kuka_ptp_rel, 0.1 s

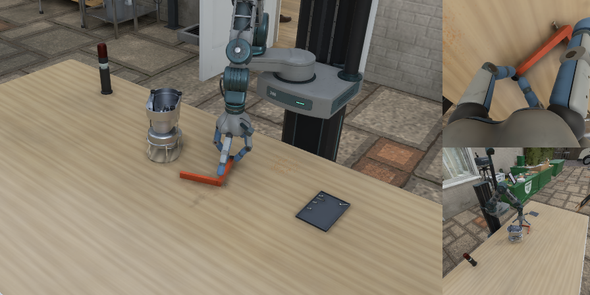R joints 57 -84 34 115 0 28 98, 474 26 34, 4 2 -100, 32 -95 0, 14, tips 0 -16 157, 121 0 141, 0 18 157, -122 0 140. Torso joints 576. Base. Camera 1530 742 888, -68 -49 -54, -60 80 3

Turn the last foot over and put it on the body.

PTP_REL {A1 -0.10, A2 0.11, A3 0.16, A4 -0.16, A5 0.00, A6 0.00, A7 0.00}
GRIP(11.3)
